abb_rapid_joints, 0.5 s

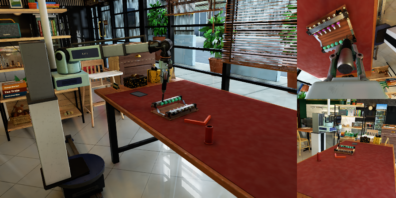R joints 49 95 141 141 5 -99 -124, 536 -530 248, 1 11 -99, -97 24 2, 29. Torso joints 685. Base. Camera -263 -1731 593, 46 83 -31, 87 -50 -4
MoveAbsJ [49.0,94.6,140.6,140.5,5.3,-99.5,-124.2], vmax, fine, tool0;
g_MoveTo 29.2;
Set_torso [685.0];
Set_base [0.0,0.0,0.0];

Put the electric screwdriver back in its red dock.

MoveAbsJ [47.7,93.4,135.8,135.8,5.7,-97.8,-142.4], vmax, fine, tool0;
g_MoveTo 0.4;
